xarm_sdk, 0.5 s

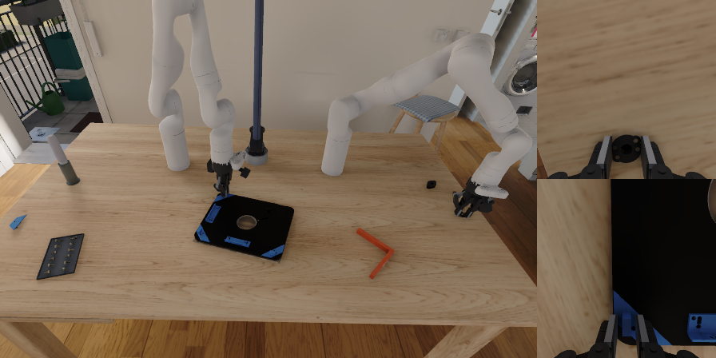R 263 -107 49, 0 0 -100, 97 -25 0, 17. L 316 772 25, 0 0 -100, -20 -98 0, 27. Camera 1072 28 783, -77 2 -64, 0 100 4
right.set_servo_cartesian([263.4, -107.4, 49.1, -180.0, 0.0, 75.4])
right.set_gripper_position(172)
left.set_servo_cartesian([316.4, 772.4, 24.8, 180.0, 0.2, -11.4])
left.set_gripper_position(267)

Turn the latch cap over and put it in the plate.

right.set_servo_cartesian([264.2, -107.7, 68.1, -179.9, -0.2, 75.2])
right.set_gripper_position(177)
left.set_servo_cartesian([316.9, 770.6, 44.7, 179.7, 0.2, -11.1])
left.set_gripper_position(0)
